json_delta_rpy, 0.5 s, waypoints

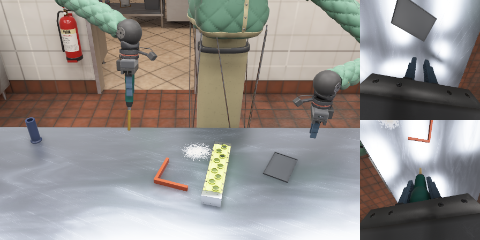R 584 -417 302, 25 -3 -97, 97 0 25, 34. L 631 262 153, 1 0 -100, -97 26 -1, 19. Base. Camera 1617 -223 877, -83 -1 -56, -1 100 0

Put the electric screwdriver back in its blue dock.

{"right": {"position": {"x": -41.5, "y": -202.7, "z": 23.0}, "rotation": {"roll": 1.4, "pitch": 6.5, "yaw": 0.1}, "grip": 0.00}, "left": {"position": {"x": 0.0, "y": 0.1, "z": -0.1}, "rotation": {"roll": -0.1, "pitch": 0.0, "yaw": 0.0}}}
